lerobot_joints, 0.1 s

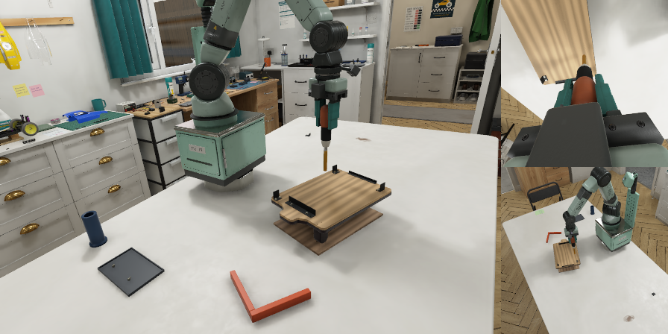R joints -32 21 -30 122 16 40 101, 382 18 262, 0 0 -100, -95 32 0, 34. Camera 717 -763 517, -57 71 -41, 80 59 -8
{"j1.pos": -32.3, "j2.pos": 21.1, "j3.pos": -29.7, "j4.pos": 122.3, "j5.pos": 16.1, "j6.pos": 40.5, "j7.pos": 100.6, "grip.pos": 36}

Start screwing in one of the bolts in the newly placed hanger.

{"j1.pos": -35.2, "j2.pos": 23.9, "j3.pos": -28.3, "j4.pos": 119.4, "j5.pos": 17.3, "j6.pos": 40.6, "j7.pos": 104.4, "grip.pos": 26}
